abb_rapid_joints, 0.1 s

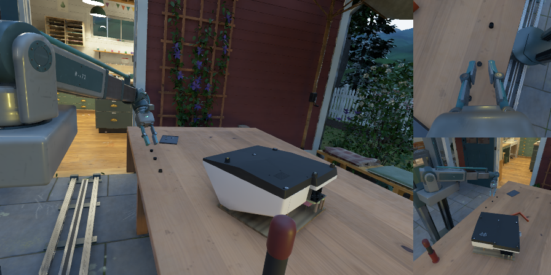R joints -63 78 112 115 -30 -107 -47, 404 454 840, 22 -63 -75, -94 -33 0, 26. Torso joints 668. Base. Camera 261 -583 1163, 35 90 -26, 94 -33 10
MoveAbsJ [-63.0,77.5,112.4,114.9,-30.0,-106.6,-47.4], vmax, fine, tool0;
g_MoveTo 25.6;
Set_torso [668.3];
Set_base [0.0,0.0,0.0];

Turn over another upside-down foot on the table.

MoveAbsJ [-65.6,75.8,115.4,117.8,-33.9,-104.2,-51.2], vmax, fine, tool0;
